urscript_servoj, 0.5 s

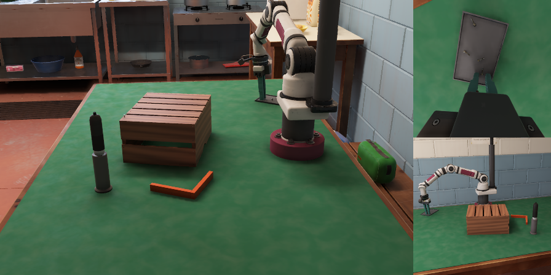R joints 84 63 62 -24 68 106, 33 -513 778, -9 5 -99, 44 90 0, 15. Camera 329 1348 1376, -3 -92 -39, -100 4 -2
servoj([1.4706, 1.1067, 1.0808, -0.4232, 1.1801, 1.8579])
rq_move(207)

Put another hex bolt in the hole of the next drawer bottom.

servoj([1.4724, 1.1165, 1.0780, -0.4200, 1.1695, 1.8585])
rq_move(255)
